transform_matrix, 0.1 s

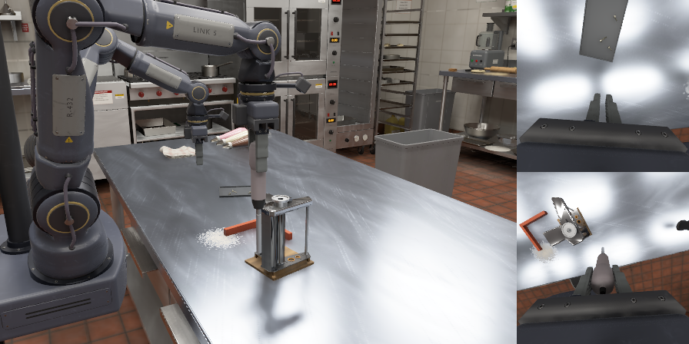R 404 -302 290, 0 -1 -100, -17 -99 1, 35. L 495 315 127, 0 0 -100, -23 -97 0, 10. Base. Camera 34 -1049 529, 42 86 -30, 90 -45 0
right matrix: 0.986 -0.169 0.001 0.404 -0.169 -0.986 -0.010 -0.302 0.003 0.010 -1.000 0.290; gripper: 0.035
left matrix: 0.974 -0.228 -0.003 0.495 -0.228 -0.974 -0.002 0.315 -0.003 0.002 -1.000 0.127; gripper: 0.010
base: 0.000 0.000 0.000

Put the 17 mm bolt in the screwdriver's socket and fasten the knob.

right matrix: 0.986 -0.169 0.000 0.403 -0.169 -0.986 -0.009 -0.302 0.001 0.009 -1.000 0.290; gripper: 0.025
left matrix: 0.923 -0.386 -0.004 0.513 -0.386 -0.923 -0.001 0.311 -0.004 0.003 -1.000 0.117
